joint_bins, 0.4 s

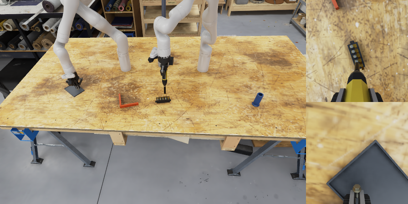R joints -52 39 -4 108 4 33 57, 346 -656 40, 0 1 -100, 20 -98 -1, 4. L joints 23 30 -25 80 13 73 50, 445 27 247, -1 1 -100, -99 16 1, 31. Camera 1360 71 965, -68 -10 -73, -8 99 -5

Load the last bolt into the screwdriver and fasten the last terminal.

123 119 107 122 121 163 149 1 172 127 187 109 98 139 49 62
